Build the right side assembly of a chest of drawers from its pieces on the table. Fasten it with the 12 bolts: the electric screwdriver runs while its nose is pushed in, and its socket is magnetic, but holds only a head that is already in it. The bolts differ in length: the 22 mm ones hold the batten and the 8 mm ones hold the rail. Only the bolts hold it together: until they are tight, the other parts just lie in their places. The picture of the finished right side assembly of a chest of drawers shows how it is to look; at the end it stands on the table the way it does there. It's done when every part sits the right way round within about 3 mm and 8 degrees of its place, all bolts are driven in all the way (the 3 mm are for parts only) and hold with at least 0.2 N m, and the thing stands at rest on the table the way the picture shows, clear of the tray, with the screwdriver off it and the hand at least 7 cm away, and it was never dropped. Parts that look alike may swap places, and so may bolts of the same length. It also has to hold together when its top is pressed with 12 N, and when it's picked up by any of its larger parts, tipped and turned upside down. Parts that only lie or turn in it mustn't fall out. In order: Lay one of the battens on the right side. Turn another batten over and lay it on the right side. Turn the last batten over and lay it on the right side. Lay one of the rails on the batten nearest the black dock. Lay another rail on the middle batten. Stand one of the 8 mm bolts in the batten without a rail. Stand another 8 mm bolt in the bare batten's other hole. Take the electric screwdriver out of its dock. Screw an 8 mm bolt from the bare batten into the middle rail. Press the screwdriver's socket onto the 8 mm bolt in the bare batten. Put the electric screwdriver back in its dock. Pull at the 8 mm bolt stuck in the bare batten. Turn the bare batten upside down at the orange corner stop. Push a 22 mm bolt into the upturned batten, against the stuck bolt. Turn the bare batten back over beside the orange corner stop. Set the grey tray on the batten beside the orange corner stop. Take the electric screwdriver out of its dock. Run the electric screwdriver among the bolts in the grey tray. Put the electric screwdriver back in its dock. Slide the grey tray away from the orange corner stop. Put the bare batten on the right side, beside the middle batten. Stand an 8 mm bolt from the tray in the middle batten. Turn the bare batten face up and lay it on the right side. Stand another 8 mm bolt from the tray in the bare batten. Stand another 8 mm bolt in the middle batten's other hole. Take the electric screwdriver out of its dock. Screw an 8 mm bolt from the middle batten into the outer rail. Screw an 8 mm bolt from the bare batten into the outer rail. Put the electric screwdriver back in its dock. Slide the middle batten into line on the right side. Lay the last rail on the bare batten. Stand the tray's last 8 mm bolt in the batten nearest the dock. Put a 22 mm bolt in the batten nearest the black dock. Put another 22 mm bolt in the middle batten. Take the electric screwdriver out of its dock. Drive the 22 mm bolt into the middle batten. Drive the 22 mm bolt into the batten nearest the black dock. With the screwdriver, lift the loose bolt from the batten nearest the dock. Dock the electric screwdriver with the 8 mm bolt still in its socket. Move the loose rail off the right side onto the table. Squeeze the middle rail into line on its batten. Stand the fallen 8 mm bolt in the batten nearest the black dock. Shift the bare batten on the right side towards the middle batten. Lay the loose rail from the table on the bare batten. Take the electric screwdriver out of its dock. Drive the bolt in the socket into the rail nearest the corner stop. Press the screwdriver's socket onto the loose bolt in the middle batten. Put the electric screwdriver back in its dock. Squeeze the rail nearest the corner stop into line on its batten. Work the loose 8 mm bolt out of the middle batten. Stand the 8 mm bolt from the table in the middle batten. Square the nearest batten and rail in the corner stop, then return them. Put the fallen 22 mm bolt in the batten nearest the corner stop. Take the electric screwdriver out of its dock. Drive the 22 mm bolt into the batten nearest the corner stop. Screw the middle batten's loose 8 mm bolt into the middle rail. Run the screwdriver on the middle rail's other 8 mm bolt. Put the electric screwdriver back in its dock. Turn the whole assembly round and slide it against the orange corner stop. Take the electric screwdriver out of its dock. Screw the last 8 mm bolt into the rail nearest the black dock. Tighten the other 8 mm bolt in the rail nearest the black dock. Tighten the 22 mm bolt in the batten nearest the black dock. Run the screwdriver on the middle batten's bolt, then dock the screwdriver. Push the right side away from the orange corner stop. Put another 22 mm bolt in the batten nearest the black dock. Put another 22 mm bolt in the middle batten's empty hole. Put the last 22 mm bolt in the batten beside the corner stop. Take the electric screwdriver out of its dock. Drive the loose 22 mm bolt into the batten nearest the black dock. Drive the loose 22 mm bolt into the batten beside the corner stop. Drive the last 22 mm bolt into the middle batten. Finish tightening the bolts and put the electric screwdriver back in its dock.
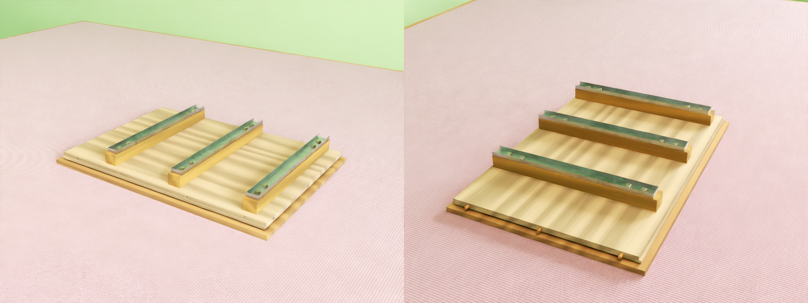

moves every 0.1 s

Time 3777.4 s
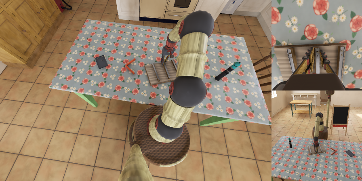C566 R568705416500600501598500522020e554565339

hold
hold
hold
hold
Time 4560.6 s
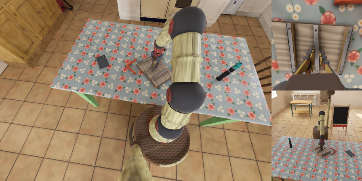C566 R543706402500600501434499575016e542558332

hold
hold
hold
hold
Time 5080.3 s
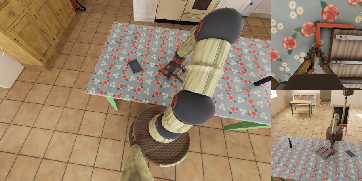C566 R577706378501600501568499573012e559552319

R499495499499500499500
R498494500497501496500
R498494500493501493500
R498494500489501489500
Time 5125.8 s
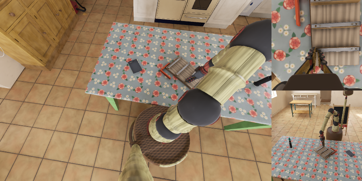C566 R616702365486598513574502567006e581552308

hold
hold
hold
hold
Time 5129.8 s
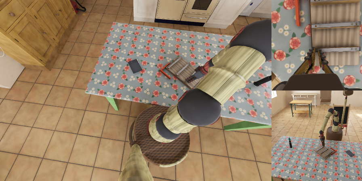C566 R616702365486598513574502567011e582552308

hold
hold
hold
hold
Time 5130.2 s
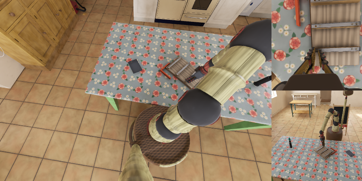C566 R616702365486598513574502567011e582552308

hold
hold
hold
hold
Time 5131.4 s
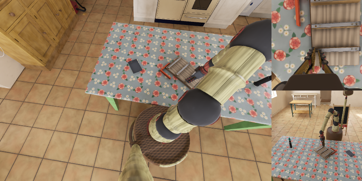C566 R616702365486598513574502567011e582552308

hold
hold
hold
hold
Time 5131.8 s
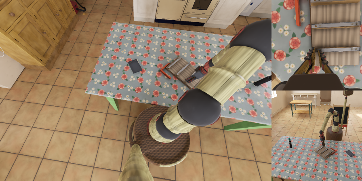C566 R616702365486598513574502567011e582552308

hold
hold
hold
hold
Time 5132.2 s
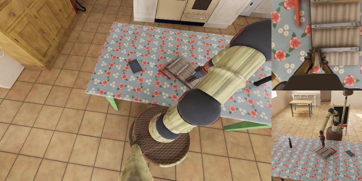C566 R616702365486598513574502567011e582552308

hold
hold
hold
hold
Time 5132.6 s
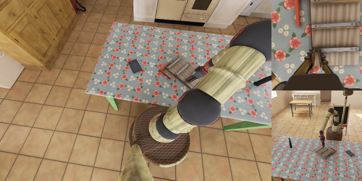C566 R616702365486598513574502567011e582552308

hold
hold
hold
hold
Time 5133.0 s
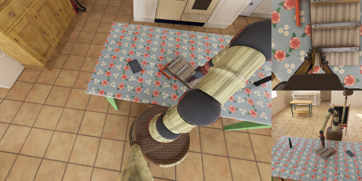C566 R616702365486598513574502567011e582552308

hold
hold
hold
hold
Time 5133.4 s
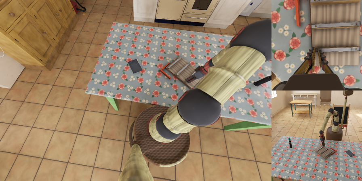C566 R616702365486598513574502567011e582552308

hold
hold
hold
hold
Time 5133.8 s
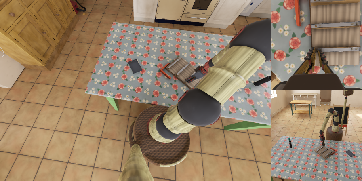C566 R616702365486598513574502567011e582552308

hold
hold
hold
hold
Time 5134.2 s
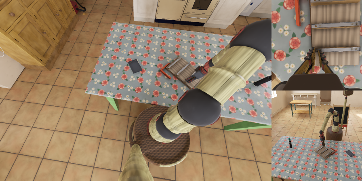C566 R616702365486598513574502567011e582552308

R499497499
R499495498
R499493498
R500492499
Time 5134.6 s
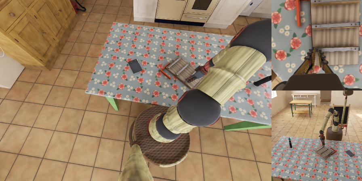C566 R616700365486598513574502567011e581552307

R500491499
R499491499
R499493499
R500495499
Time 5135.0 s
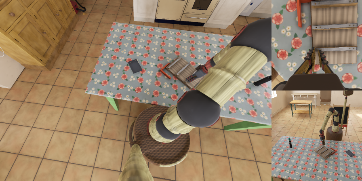C566 R616698365486598513574502567011e580550306

hold
hold
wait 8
R499497499
R499494499
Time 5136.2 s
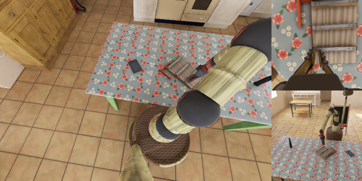C566 R616697365486598513574502567011e580550306

R497491500500501500500
R491488502500503500500
R483488505500506500500
R473489510500510499500
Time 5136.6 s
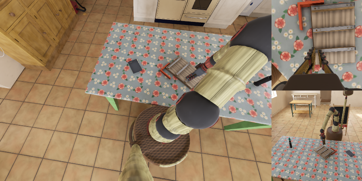C566 R614694366486598513576502565011e576547304

R464492515499514499500
R456495519498518499500
R451498522498520499500
R450500522499520499500
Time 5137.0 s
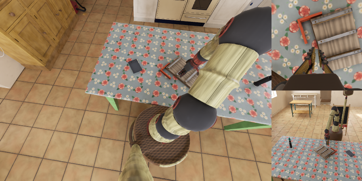C566 R598692374491599514589501546011e566544306

R450500522499520500500
R449501522499520500500
R448502522498520500500
R448502522498520500500
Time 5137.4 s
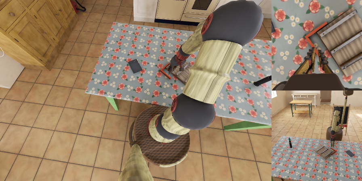C566 R574693385498599513599500514011e556544311

R449502523499520500500
R448501523499521501500
R448501522498521501500
R449501520498520501500
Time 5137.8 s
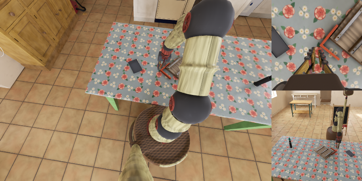C566 R552694394502599510599500484011e546546318

R450501520499520501500
R450501521499520502500
R449501522498520502500
R450501522498521502500
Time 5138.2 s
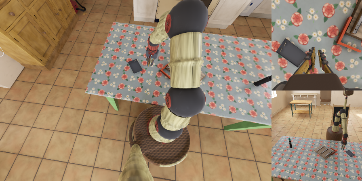C566 R533695402503600507591500459011e535551326

R451500523498521502500
R451500522499520502500
R451502521499520502500
R451503520499520502500
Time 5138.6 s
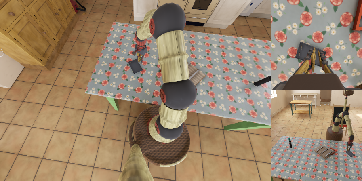C566 R512696411503600503575500433011e525557333

R455504519499518502500
R462507517499515502500
R471510513500512502500
R482512509500508502500
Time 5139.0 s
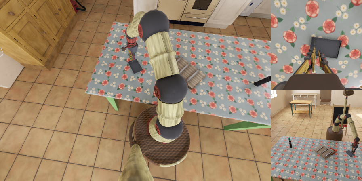C566 R494699419502600500556499417011e517566340

R492511505501504502500
R498510502
R500507500
R501502501
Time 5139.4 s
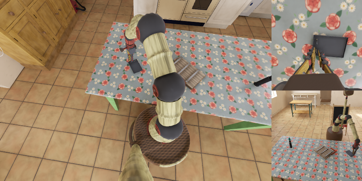C567 R490705420500600501551500414011e515569342

R501500501
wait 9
R501498499
hold
hold
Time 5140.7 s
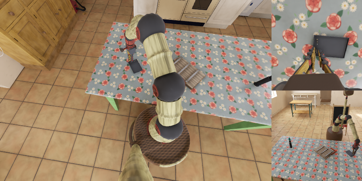C566 R490705421500600501551501414011e515570343

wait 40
R501499499
R501501499
R501503499
R501505500500501500500
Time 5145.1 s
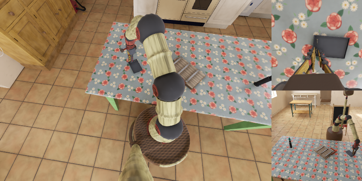C566 R490706421500600501551501414011e515570343

R501505500
R501506499
R502504498
R502502498
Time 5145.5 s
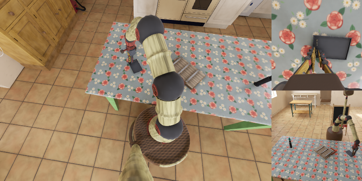C567 R490709421500600501550501414011e515572344

R502500498
R502499497
R502499497
R501498497
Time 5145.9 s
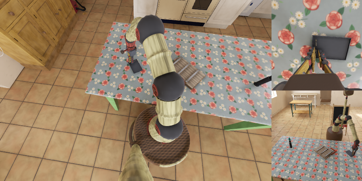C566 R490710420500600501550501414011e515572344

R502499497
R502498497
R502498497
R502498497
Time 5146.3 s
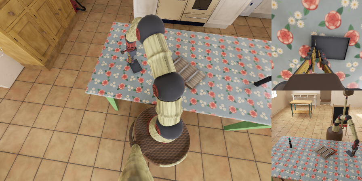C566 R490710419500600501550501414011e515571343

R502497497
R501495498
R501493499
R501492500
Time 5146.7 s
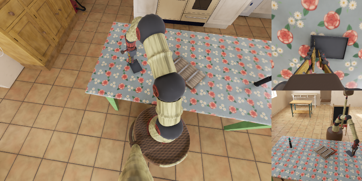C566 R491709418500600501550501414011e515570343

R501491500
R500491500
R501493500
R501495500
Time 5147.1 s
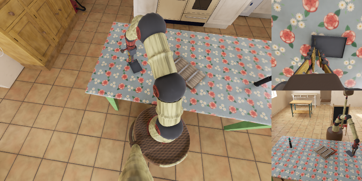C566 R491705419500600501550501414011e516569342

hold
hold
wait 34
R501499499500501500500
R501500500500503500500
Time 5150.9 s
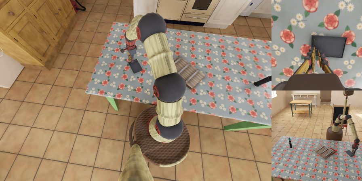C566 R491705419500600501550501413011e516569342

R501503500500506500500
R501506501500508500500
R500507500500508500500
R500506500500506500500
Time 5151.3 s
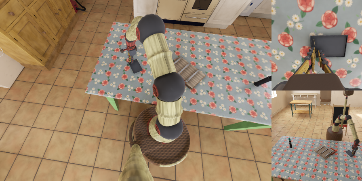C567 R490708419500600501541500409011e515570343

R500504500500504500500
R501503500
R501501500
R501500499
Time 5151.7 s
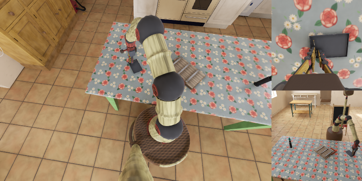C567 R490710419501600500538500407011e515572344

hold
hold
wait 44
R501498499500500501489
hold
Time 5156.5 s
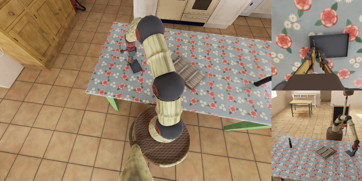C566 R490710419500600500538500407011e515572344

hold
hold
hold
hold
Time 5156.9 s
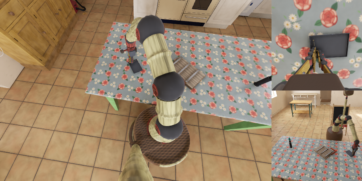C566 R490710419500600500538500407006e515572344

hold
hold
hold
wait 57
R501495499
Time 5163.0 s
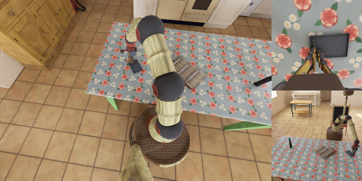C566 R490710419500600500538500407006e515572344

R501491499
R501485500
R501480499
R502475499500499500500
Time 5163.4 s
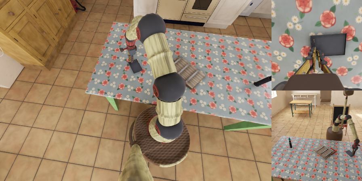C567 R490705419500600501538501407006e516569342

R505473497500497500500
R511475493500493500500
R519479490500488500500
R530487486500481500500
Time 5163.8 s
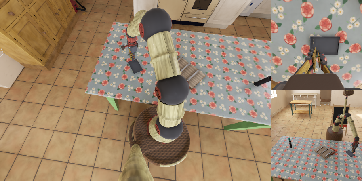C566 R495695417500600501547501412006e519562337

R539493483499476500500
R545496478499472499500
R548496476500469499500
R549496475500468499500
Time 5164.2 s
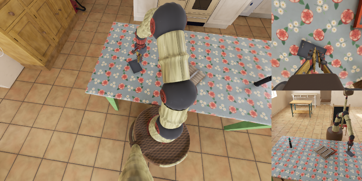C566 R512694409500600501578501437006e528555331

R550497474499468499500
R549499475499469499500
R549500475500469500500
R549500476500468499500
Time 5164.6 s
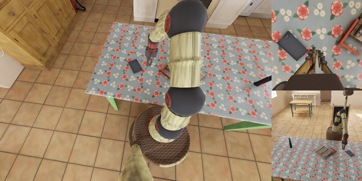C566 R533694399500600501598501479006e538550324

R549500477500468499500
R547500477499468499500
R547499477499468499500
R547499477500468499500
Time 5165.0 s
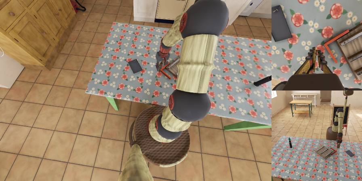C566 R553694390500600501597500526006e547547319

R546501477500469499500
R543502478500471499500
R537505480500475499500
R528508484500481498500
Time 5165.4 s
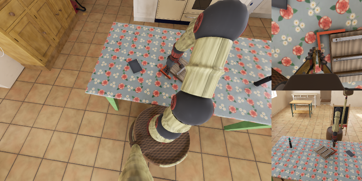C566 R571696381499600501577500563006e555546315

R519512489500487498500
R509514494500492499500
R503513496
R501509498
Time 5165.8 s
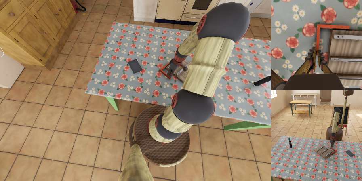C566 R577701378500600501568499573006e558549318

R500505499
R500502499
hold
R500499499
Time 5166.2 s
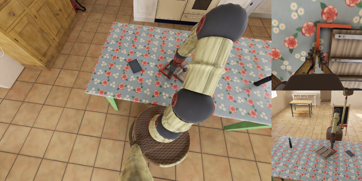C566 R577704378500600501568499573006e559550319

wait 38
R499499499
R499500498
R499501499
R499502499
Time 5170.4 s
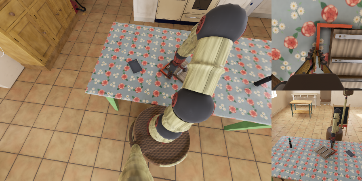C566 R577704378500600501568499573006e559550319

R500503499
R500502499
R500501499
hold
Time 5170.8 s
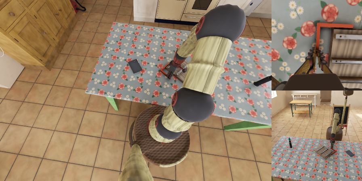C566 R577706378500600501568499573006e559551320

hold
R500498499500500500514
R500498499500500500506
hold
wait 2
